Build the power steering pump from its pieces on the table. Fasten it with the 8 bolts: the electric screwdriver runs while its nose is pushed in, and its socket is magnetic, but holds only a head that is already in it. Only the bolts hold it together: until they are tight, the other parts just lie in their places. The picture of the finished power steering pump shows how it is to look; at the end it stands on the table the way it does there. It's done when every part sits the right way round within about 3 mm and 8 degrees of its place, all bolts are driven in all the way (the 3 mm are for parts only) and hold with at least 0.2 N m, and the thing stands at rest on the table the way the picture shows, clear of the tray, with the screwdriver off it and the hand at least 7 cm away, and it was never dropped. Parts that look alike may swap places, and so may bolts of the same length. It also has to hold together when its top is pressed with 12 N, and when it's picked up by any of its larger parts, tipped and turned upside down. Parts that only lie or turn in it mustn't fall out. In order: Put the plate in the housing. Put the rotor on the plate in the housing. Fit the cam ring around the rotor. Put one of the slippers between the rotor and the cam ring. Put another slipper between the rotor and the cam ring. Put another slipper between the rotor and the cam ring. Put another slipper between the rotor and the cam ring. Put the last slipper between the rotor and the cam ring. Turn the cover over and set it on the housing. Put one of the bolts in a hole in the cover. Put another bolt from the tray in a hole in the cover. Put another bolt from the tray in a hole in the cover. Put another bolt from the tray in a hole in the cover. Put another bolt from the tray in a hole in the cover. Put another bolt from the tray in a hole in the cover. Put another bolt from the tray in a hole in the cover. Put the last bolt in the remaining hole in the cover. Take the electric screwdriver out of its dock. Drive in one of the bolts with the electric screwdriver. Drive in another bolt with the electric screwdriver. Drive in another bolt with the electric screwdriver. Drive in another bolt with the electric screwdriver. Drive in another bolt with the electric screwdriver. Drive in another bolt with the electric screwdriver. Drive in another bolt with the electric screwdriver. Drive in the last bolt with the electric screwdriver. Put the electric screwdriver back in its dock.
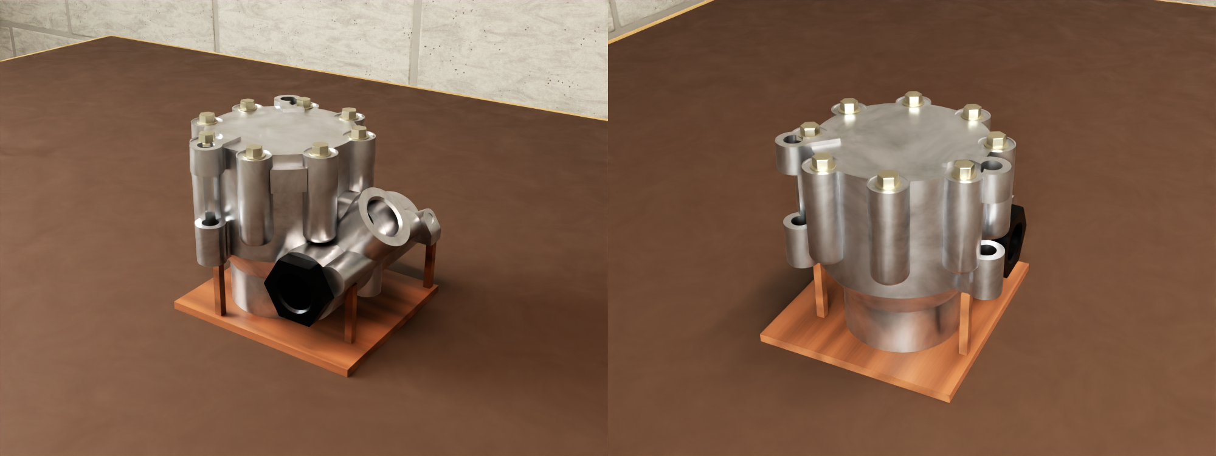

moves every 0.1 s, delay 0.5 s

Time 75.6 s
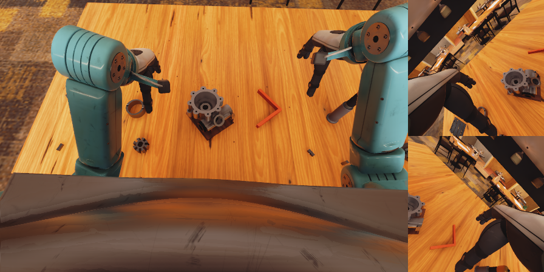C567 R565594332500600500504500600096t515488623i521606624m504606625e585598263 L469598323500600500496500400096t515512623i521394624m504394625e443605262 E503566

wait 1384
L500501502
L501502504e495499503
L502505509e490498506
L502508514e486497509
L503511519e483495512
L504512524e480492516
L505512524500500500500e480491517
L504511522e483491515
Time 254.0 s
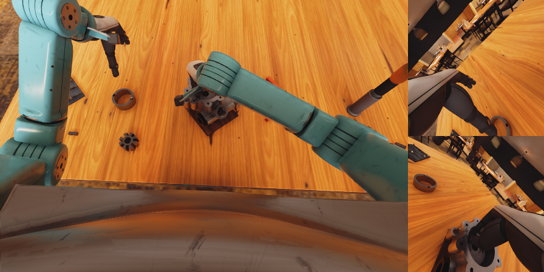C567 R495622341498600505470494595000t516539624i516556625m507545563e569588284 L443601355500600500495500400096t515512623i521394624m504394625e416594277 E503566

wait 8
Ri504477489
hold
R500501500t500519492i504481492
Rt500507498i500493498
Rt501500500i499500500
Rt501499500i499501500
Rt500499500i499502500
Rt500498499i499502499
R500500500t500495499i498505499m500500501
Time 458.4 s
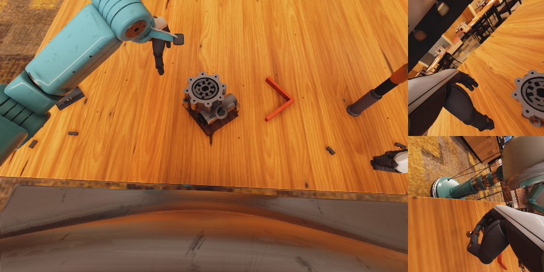C567 R628641293483591539410501457000t518535606i519554608m506545563e633551240 L472600353499600500496500400080t515501625i524406626m506406625e412578294 E503566

hold
hold
hold
hold
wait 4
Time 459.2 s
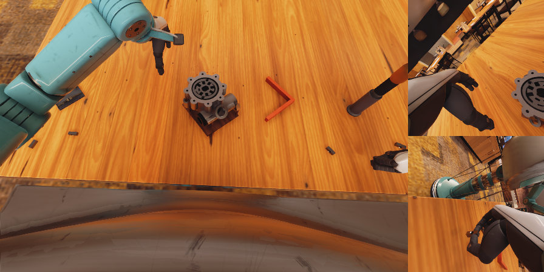C567 R628641293483591539410501457000t518535606i519554608m506545563e633551240 L472600353499600500496500400080t515501625i524406626m506406625e412578294 E503566

hold
Ri501495497
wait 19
R497499501
R494497502
R488493505500501501500
R481490509500502502500
R474486512500502504500
R466484515500502505500
R461482517500502505500
R458481518500503505500
R457481519501503505500
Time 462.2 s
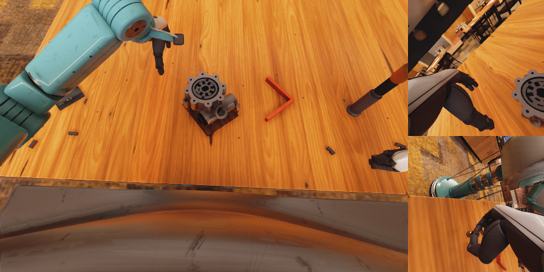C567 R625640294483591539409501458000t518535606i519554608m506545563e634550239 L472600353499600500496500400080t515501625i524406626m506406625e412578294 E503566

R456483519501503506500
R455483519501503506500
R455484520500503506500
R455485520500503506500
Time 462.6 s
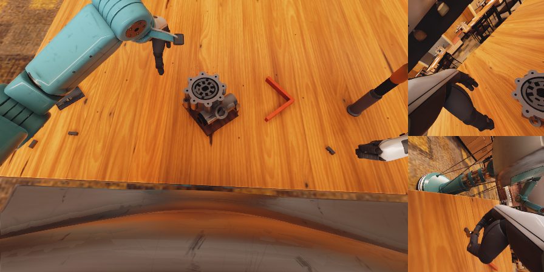C567 R612633300479589539408495461000t518535606i519554608m506545563e634548239 L472600353499600500496500400080t515501625i524406626m506406625e412578294 E503566

R455485520501503505500
R454486520501502505500e495510516
R454488520501502506500
R455489520501503506500
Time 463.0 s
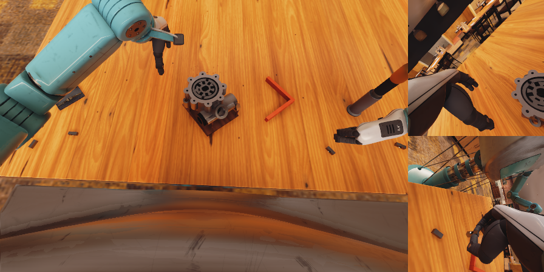C567 R593626308474587541407489465000t518535606i519554608m506545563e634548240 L472600354499600500496500400080t515501625i524406626m506406625e412578294 E503566

R455490519501503505500
R455490520501503505500
R454491520501503505500
R454491520502503505500
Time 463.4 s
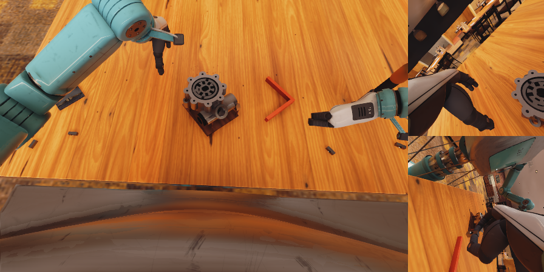C567 R574619316469585542407482469000t518535606i519554608m506545563e632553246 L472600353499600500496500400080t515501625i524406626m506406625e412578294 E503566

R454492519502503505500e483512526
R454493519501503506500
R454494520501503506500
R454495519501503505500
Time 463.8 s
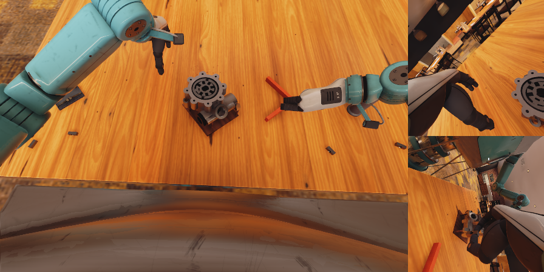C567 R555615325465582545407475472000t518535606i519554608m506545563e628560255 L472600353499600500496500400080t515501625i524406626m506406625e412577294 E503566

R454496520502503505500e473509527
R454499520502503505500
R456502519502503505500
R461505516501503504500
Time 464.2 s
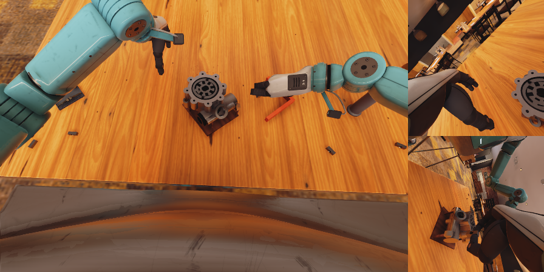C567 R535611334461579548408469476000t518535606i519554608m506545563e620566266 L472600353499600500496500400080t515501625i524406626m506406625e412577294 E503566

R469507513501503503500
R477508509501502502500
R485509506501501502500
R492508503
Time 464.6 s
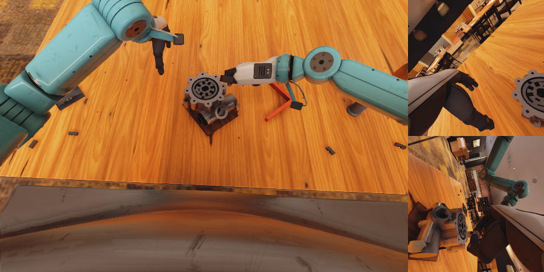C567 R516610342457575551410463479000t518535606i519554608m506545563e609571277 L472600354499600500496500400080t515501625i524406626m506406625e412577294 E503566

R498506501
R500503501
hold
hold
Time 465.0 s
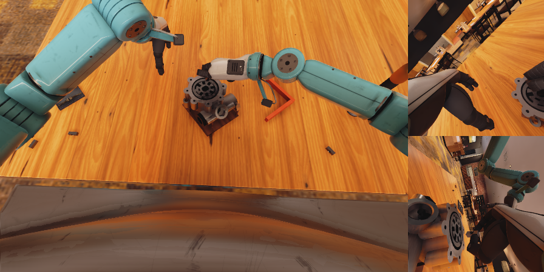C567 R502613348455572553411459481000t518535606i519554608m506545563e597576283 L472601353499600500496500400080t515501625i524406626m506406625e412578294 E503566

hold
hold
hold
hold
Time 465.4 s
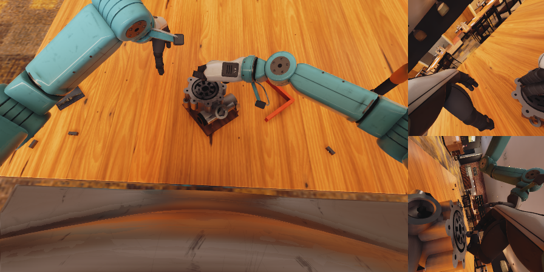C567 R500615349455571554411458481000t518535606i519554608m506545563e595579283 L472600354499600500496500400080t515501625i524406626m506406625e412578294 E503566

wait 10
Ri501495496
hold
Rt500503499
Ri501495497
hold
Rt500504499
hold
hold
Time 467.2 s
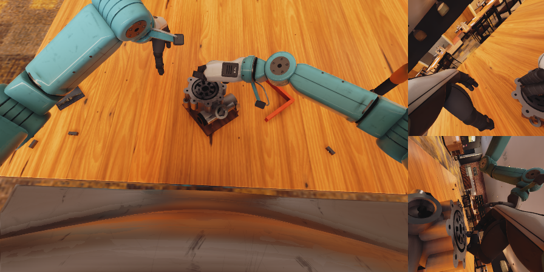C567 R500615349455571554411458481000t518535606i519554608m506545563e595579283 L472600354499600500496500400080t515501625i524406626m506406625e412578294 E503566

hold
hold
hold
hold
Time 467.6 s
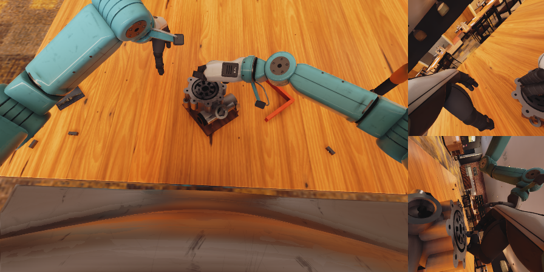C567 R500615349455571554411458481000t518535607i519554607m506545563e595579283 L472600354499600500496500400080t515501625i524406626m506406625e412578294 E503566

hold
hold
hold
hold
hold
Ri501496497
Rt501504498
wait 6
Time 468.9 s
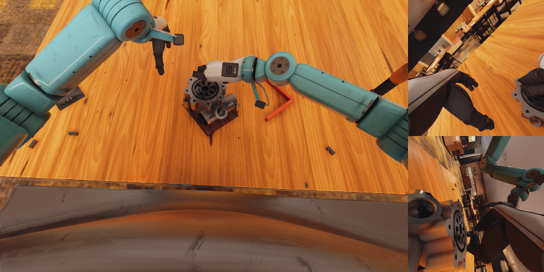C567 R500615349455571554411458481000t518535607i519554607m506545563e595579283 L472600354499600500496500400080t515501625i524406626m506406625e412578294 E503566

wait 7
R500501500
R500502500500499499500
R500503500
R501504501500499499500
R501504500
R501502499
R502501499
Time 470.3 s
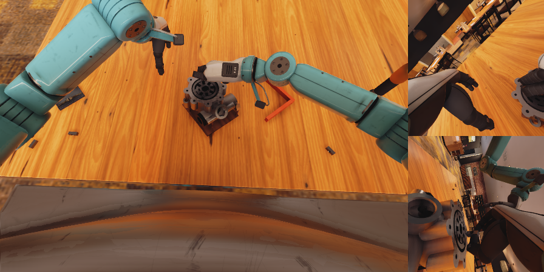C567 R500615349455571553411458481000t518535606i519554607m506545563e594579283 L472600354499600500496500400080t515501625i524406626m506406625e412578294 E503566

hold
R502500500500500499500
hold
R500500499501500496500e504489507
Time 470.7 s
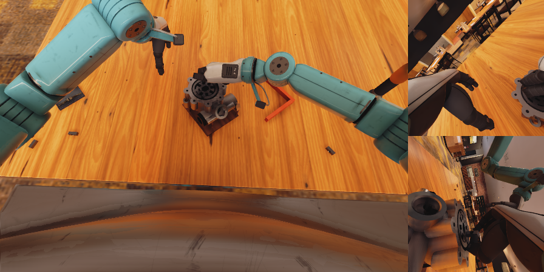C567 R500617349455572553411459480000t518535606i519554607m506545563e594579283 L472600354499600500496500400080t515501625i524406626m506406625e412578294 E503566

R499500499501500493500i501496498
R498500499502500490500
R497499499502499488500
R497499499501498488500
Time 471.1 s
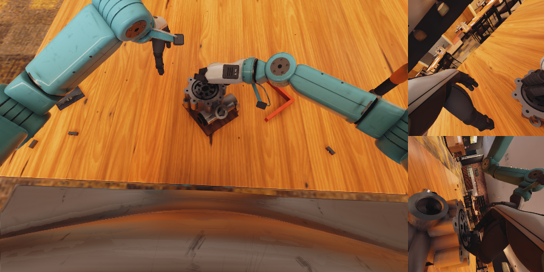C567 R501617349455572553411459480000t518535606i519554607m506545563e594579282 L472600354499600500496500400080t515501625i524406626m506406625e412578294 E503566

R497500500500496488500t500504498i500496498
R498500500500496490500
R498500500500498492500
R499500499499500494500
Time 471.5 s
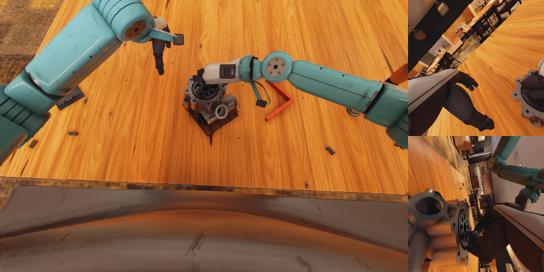C567 R500617349464575555407470479000t518535606i519554607m506545563e596573287 L472600353499600500496500400080t515501625i524406626m506406625e412578294 E503566

R499500500499502496500e497491506
R499500500499502498500
R500500500499503498500
R500501500499503498500
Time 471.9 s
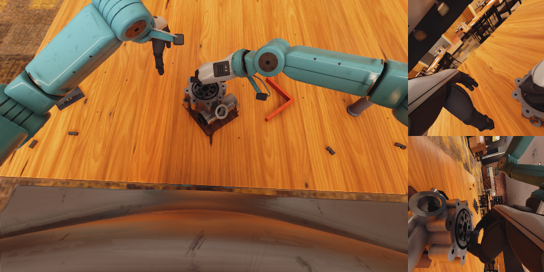C567 R500617349473580554404485475000t518535607i519554607m506545563e593564293 L472600354499600500496500400080t515501625i524406626m506406625e412578294 E503566

R500501500499503498500
R499500501499502498500
R499500501499502498500
R499500501499502498500t501505498
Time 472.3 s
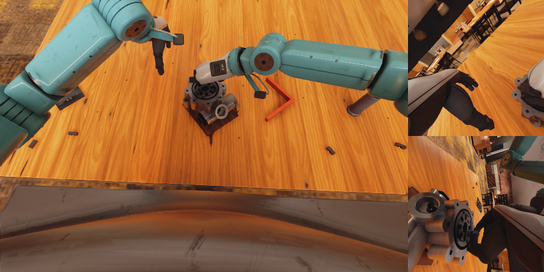C567 R500617349479582553403490477000t518535607i519554607m506545563e592561295 L472600353499600500496500400080t515501625i524406626m506406625e412578294 E503566

R499500500499502498500
R500501500497500499500
R500501501495498500500
R500501502495497500500t500505498
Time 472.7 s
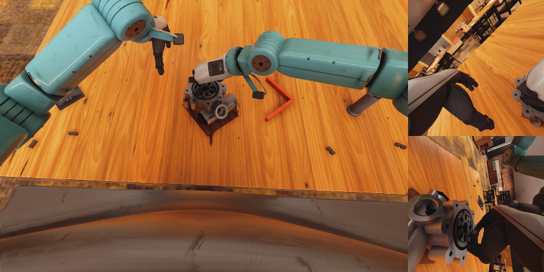C567 R500618349483583553402493481000t518535607i519554607m506545563e591561296 L472600353499600500496500400080t515501625i524406626m506406625e412577294 E503566

R499501501496497500500
hold
R500500500499499501500i501496498
R500500500
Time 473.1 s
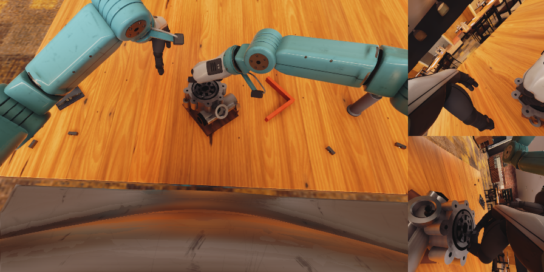C567 R500618349486585550402494482000t518535607i519554607m506545563e590560297 L472600353499600500496500400080t515501625i524406626m506406625e412577294 E503566

hold
hold
hold
hold
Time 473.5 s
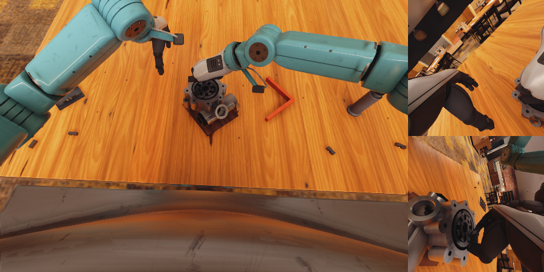C567 R499618349484588546402493479000t518535607i519554607m506545563e589560297 L472600353499600500496500400080t515501625i524406626m506406625e412577294 E503566

hold
hold
hold
hold
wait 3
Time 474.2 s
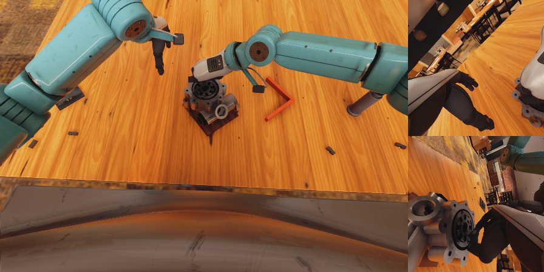C567 R499618349483588545403492479000t518536607i519554608m506545563e589560297 L472600353499600500496500400080t515501625i524406626m506406625e412577294 E503566

hold
hold
hold
hold
hold
Ri500496498
hold
Rt501505497
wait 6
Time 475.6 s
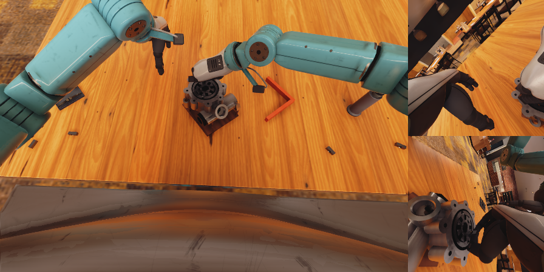C567 R499618349483588545403492479000t518536607i519554608m506545563e589560297 L472600353499600500496500400080t515501625i524406626m506406625e412577294 E503566

hold
hold
hold
hold
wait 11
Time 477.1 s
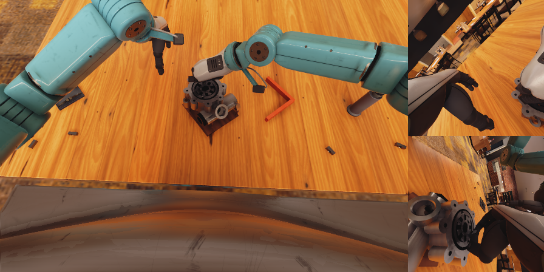C567 R499618349483588545403492479000t518536607i519554608m506545563e589560297 L472600353499600500496500400080t515501625i524406626m506406625e412577294 E503566

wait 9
R500500500499500499500
R499501501497501498500
R499501502495501497500
R499502502494501496500
R499502502494501497500
R499503501495501497500
R500503500
R500503500499500499500t500504498i500497499
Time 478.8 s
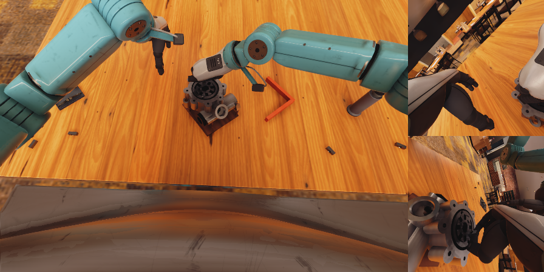C567 R499619349485589543402493480000t518536607i519554608m506545563e588560298 L472600353499600500496500400080t515501625i524406626m506406625e412577294 E503566

R500503500t500502499i500499499
Rt500499500i500501500e499497501
hold
Rt500498500i500502500
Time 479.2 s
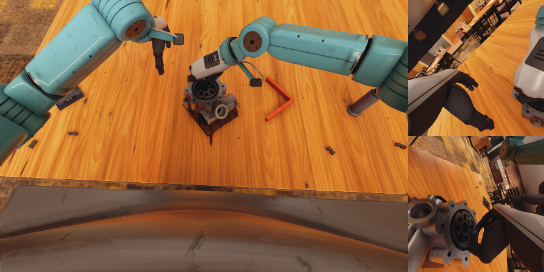C567 R499620349490593536402496482000t518536607i519554608m506545563e584559299 L472600353499600500496500400080t515501625i524406626m506406625e412577294 E503566

Rt500497501i500503500
Rt500495500i499504500
Rt500494500i499508500m500499505
Rt500497500i499507500m500499506
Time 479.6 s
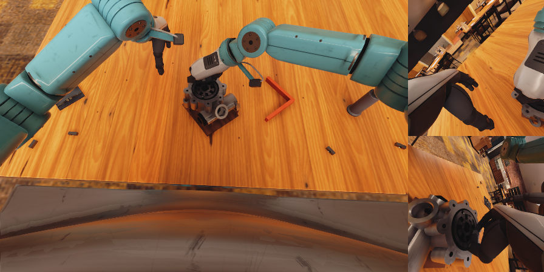C567 R499621349490593536402497481000t518535607i519554608m506545563e583559300 L472600353499600500496500400080t515501625i524406626m506406625e412577294 E503566

Rt499499500m500500507
Rm500500506
Rm500500505
hold
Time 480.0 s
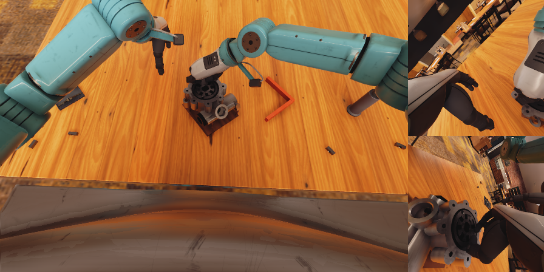C567 R499621349490593536402497481005t518532607i518558608m506545563e583558300 L472600353499600500496500400080t515501625i524406626m506406625e412578294 E503566

hold
Rm500500501
hold
hold
